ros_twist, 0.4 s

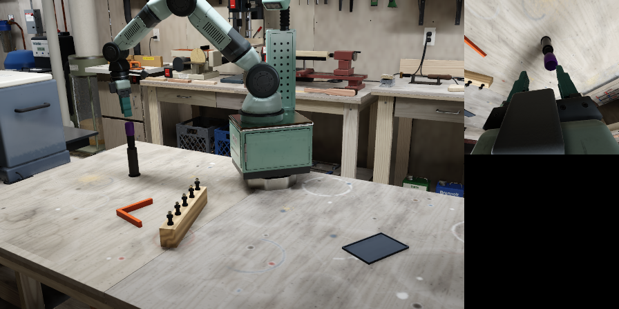R -190 -499 263, -1 6 -100, -99 -16 0, 58. Camera 1540 -449 627, -93 19 -31, 21 98 -3

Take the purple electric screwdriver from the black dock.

twist: {linear: {x: -0.049, y: 0.009, z: -0.039}, angular: {x: 0.08, y: 0.02, z: 0.22}}
gripper: {position: 0.058}
